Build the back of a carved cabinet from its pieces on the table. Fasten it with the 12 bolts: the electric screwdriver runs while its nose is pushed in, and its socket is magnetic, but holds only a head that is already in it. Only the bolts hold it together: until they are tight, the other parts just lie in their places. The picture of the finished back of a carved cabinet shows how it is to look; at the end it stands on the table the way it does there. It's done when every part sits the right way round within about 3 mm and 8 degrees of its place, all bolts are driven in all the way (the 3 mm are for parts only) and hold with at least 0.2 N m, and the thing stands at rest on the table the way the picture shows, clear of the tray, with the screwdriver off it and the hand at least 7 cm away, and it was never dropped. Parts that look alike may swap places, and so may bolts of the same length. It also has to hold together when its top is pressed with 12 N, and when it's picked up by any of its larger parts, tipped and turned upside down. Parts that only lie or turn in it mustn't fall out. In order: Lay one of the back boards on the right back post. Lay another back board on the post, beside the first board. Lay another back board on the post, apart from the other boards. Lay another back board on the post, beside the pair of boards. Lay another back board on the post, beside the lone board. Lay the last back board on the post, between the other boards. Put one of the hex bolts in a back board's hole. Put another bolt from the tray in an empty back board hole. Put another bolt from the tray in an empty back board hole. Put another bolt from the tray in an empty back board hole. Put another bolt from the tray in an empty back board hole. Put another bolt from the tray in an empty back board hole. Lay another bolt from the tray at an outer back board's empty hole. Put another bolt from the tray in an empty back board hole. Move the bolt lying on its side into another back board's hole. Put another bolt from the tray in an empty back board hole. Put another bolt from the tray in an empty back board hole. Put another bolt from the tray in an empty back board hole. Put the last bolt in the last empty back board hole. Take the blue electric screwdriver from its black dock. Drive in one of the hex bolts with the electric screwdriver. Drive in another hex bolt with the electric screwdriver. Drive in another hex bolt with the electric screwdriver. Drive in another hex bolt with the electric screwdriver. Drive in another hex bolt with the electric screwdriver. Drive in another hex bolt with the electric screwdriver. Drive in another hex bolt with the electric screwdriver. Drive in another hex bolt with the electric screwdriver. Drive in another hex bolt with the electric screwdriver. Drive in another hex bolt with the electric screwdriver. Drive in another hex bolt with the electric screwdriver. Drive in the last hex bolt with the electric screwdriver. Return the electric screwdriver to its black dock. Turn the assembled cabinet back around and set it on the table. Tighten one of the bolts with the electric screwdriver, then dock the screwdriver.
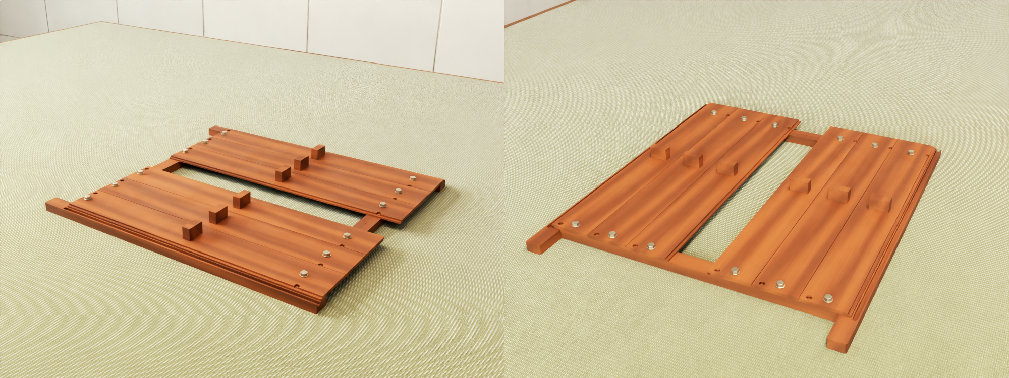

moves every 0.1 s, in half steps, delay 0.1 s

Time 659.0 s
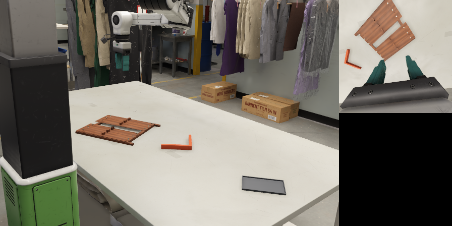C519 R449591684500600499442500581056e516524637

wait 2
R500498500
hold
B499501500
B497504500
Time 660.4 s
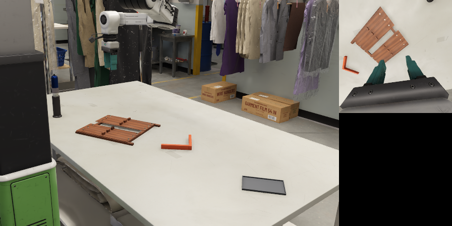C519 R429591690500600500443500582056e496524641

B475532500
B474534500
B473536500
B473537500
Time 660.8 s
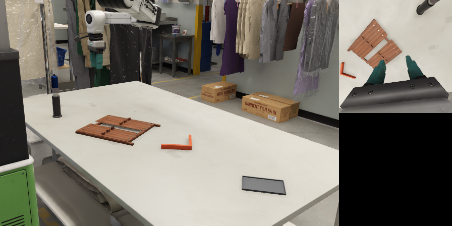C519 R413591693500600500443500582056e482524645

B473537500
B472537500
B473536501
B474535501
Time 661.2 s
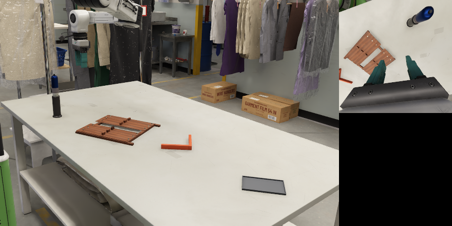C519 R391591699500600500443500582056e457524651

B475533500
B476531500
B478530500
B480527500
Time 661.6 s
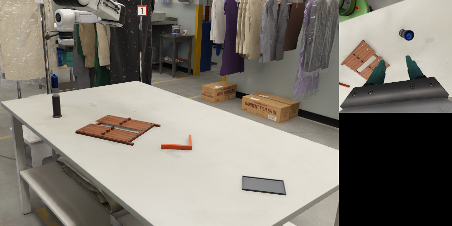C519 R373591703500600500443500582056e440524655

B482523500
B485520500
B488517500
B490513500
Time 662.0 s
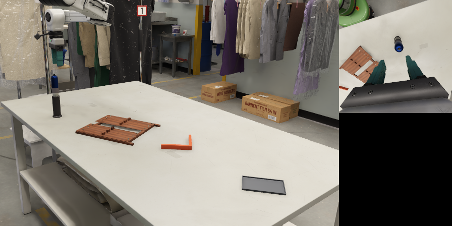C519 R362591706500600499443500582056e429524658

B493509500
B497505500
hold
hold
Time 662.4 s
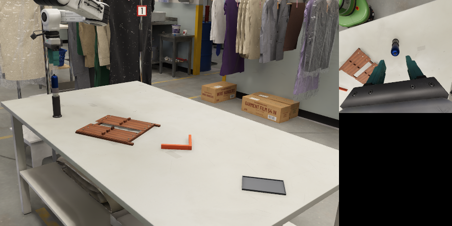C519 R359591707500600499443500582056e426524658

hold
hold
hold
hold
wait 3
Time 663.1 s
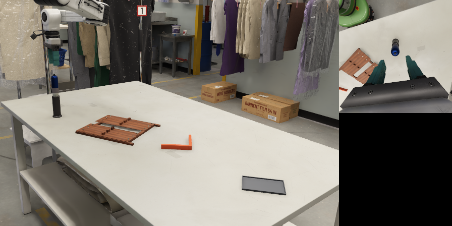C519 R359591706500600500443500582056e426524658

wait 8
R500502500
R501510498
R499522497
R496536498
R496548498
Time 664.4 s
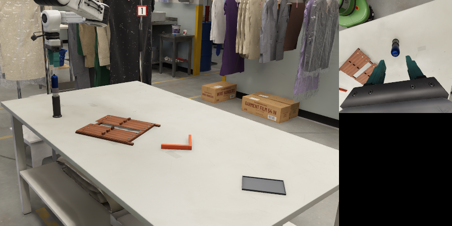C519 R359594706500600500443500582056e425526658

R498558499
R498560499502500501500
R500558500
R500554500
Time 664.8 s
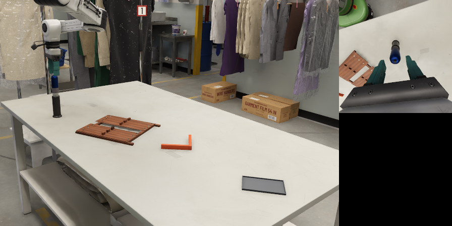C519 R359605706500600500443500582056e423531657

R500550500
R501546498
R501538498
R501528498
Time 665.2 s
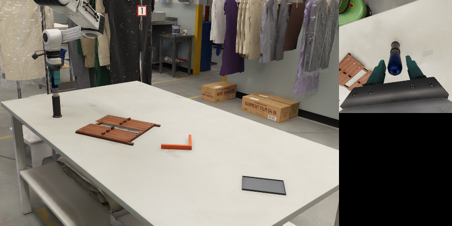C519 R359616706500600500443500582056e421536655

R498518499
R500512500
R500506500
R500502500
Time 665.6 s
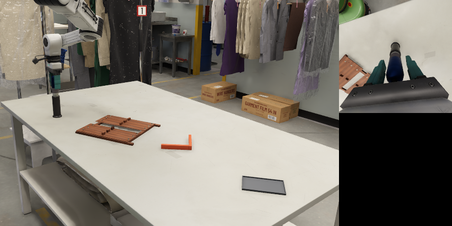C519 R359622706500600500443500582056e419538655

hold
R500500500500500500460
R500500500500500500460
R499500497500500500460
hold
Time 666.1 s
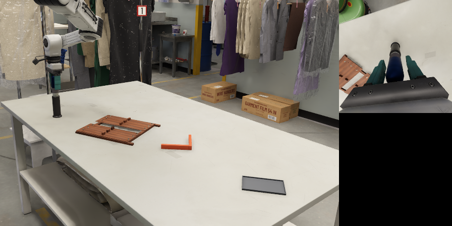C519 R359622706500600500443500582050e419538655

R500498500500500500460
R500498500500500500460
R500498500500500500466
hold
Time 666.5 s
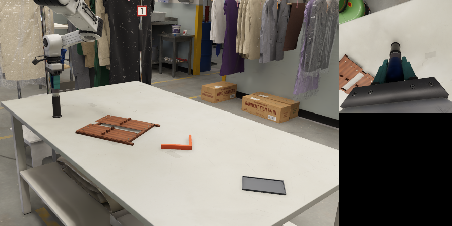C519 R359622706500600500443500582034e419538655

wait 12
R500496500
R500492500
R500484500
R500474500
R502456501
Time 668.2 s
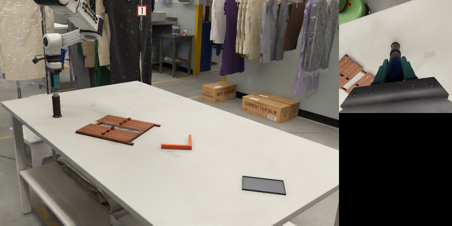C519 R359620706500600500443500582034e419538655

R500438500
R500428500
R501422498e519470507
R505418496
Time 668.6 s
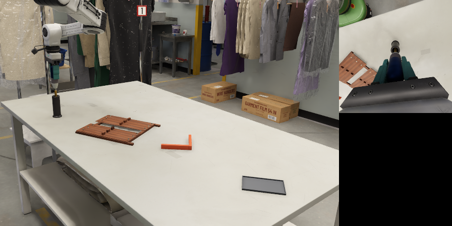C519 R359605706500600500443500582034e424530657

R506420492500502500500
R517428484500506500500
R534440473498510499500
R553456460498516499500
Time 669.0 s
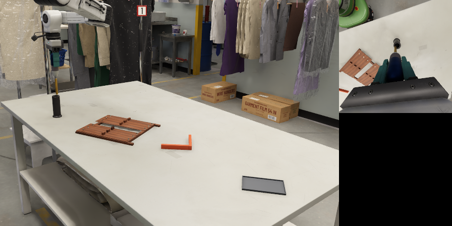C519 R362591703500600501445499584034e429525657

R565474448500520500500
R578488441500522500500
R581496439498522499500e588516449
R581502439498522499500
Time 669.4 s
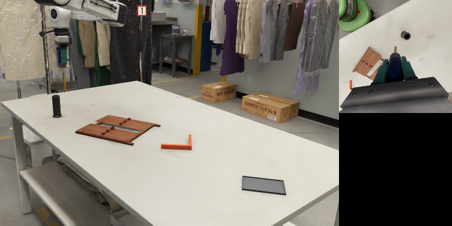C519 R379586691500600501460499592034e450524648

R581506439500524500500
R580508438499524502500
R580506438497524501500
R579508435498524499500
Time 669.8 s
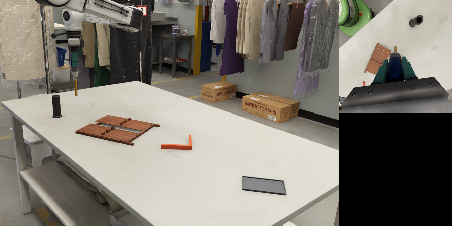C519 R394587679499600500474499597034e463527638

R581512431500524500500e566518412
R581514431500524500500
R582514434498524499500
R581514436498522499500
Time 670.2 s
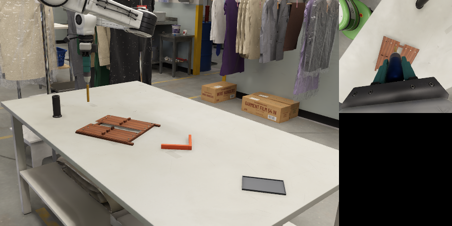C519 R414591663500600500495500600034e481530614

R582514437498522499500e545504392
R582516437500524500500
R581520436500524500500
R581524436498524499500
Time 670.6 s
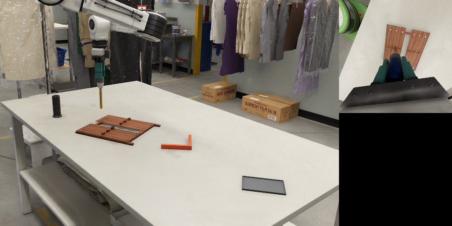C519 R432595649500600500512500599034e489530589

R580524438498522499500e515500388
R579526439500522500500
R578530441500522500500
R575538442500520500500
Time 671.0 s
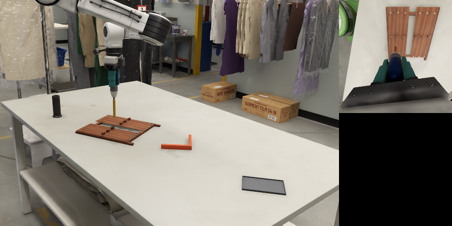C519 R449601636500600500529500596034e491530566

R569546446500520500500
R557548455500518500500e483514433
R543546466500512500500
R527538478500508500500
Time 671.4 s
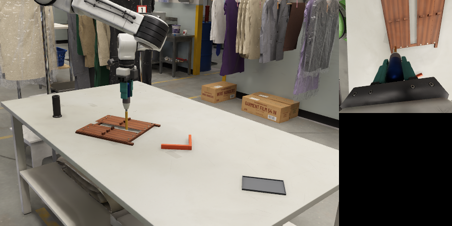C519 R461611627500600500540500592034e489531553

R517526489
R508514497
R503504499
hold
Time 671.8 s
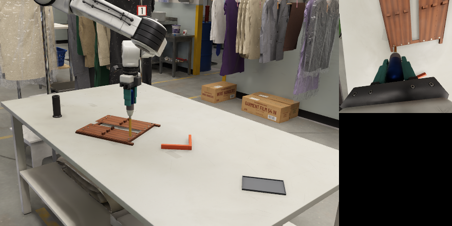C519 R464616625500600500542500591034e487533549

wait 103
R498498499
R495500497
R493502496
R493502496
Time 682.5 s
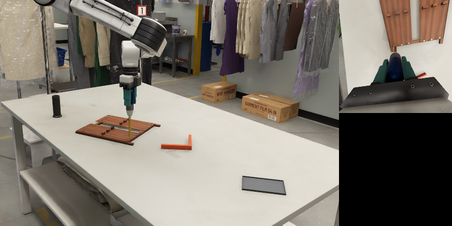C519 R464616625500600500542500591034e487533549

R494504499
R496504500
R497506501
R498506499
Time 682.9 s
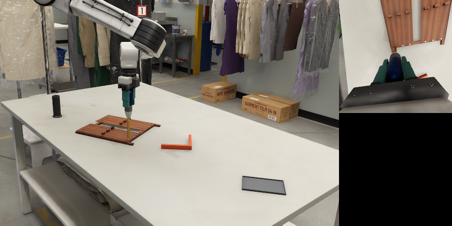C519 R462618624500600500542500591034e487535549

R500504500
R500502500
R500506500
hold
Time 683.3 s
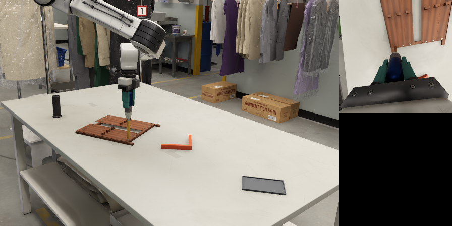C519 R462619624500600500542500591034e487535549

R500506500
hold
hold
hold
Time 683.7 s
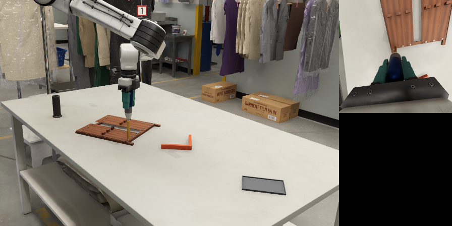C519 R462619624500600500542500591034e487535549

hold
hold
hold
hold
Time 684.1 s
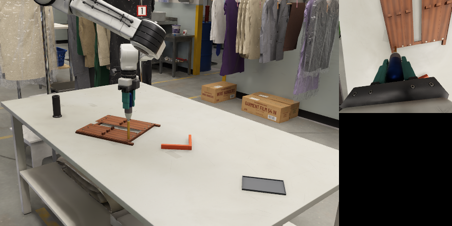C519 R462619624500600500542500591034e487535549

hold
R500504500
R500508500
R500510500
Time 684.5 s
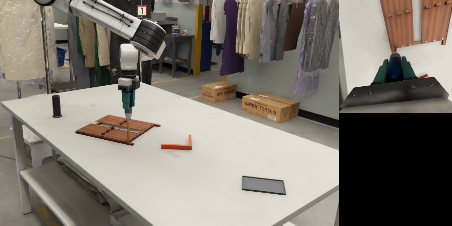C519 R462619624500600500542500591034e487535549

hold
R500508500
hold
hold
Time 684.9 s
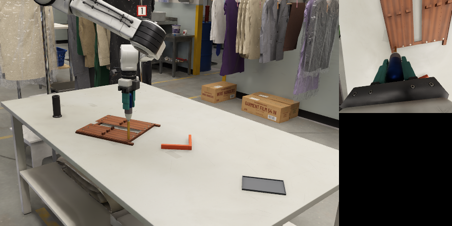C519 R462620624500600500542500591034e486535549

R500508500
hold
hold
hold
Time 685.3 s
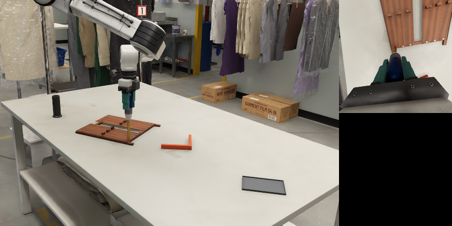C519 R462620624500600500542500591034e486535550

R498508499
hold
R499508502
hold
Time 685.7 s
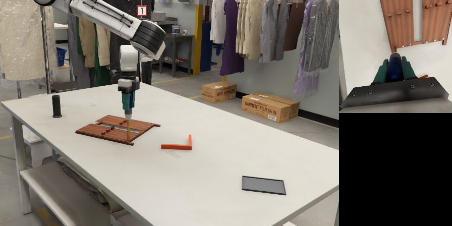C519 R462621624500600500542500591034e486536549

R500508500
hold
hold
R500508500
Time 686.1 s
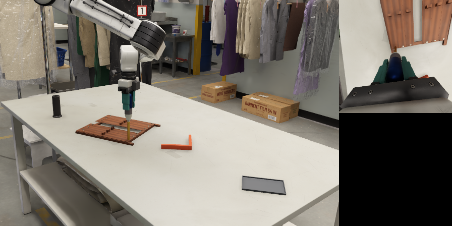C519 R462621624500600500542500591034e486536550

hold
hold
hold
hold
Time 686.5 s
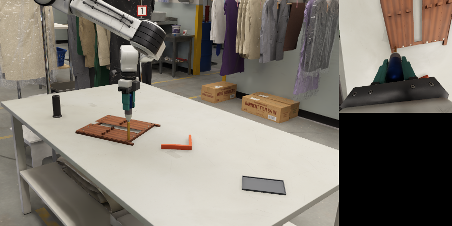C519 R462621624500600500542500591034e486536550

hold
R500508500
hold
hold
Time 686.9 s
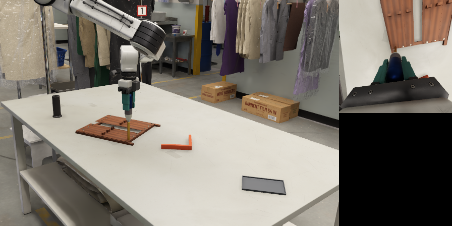C519 R462621624500600500542500591034e486536550

hold
hold
hold
hold
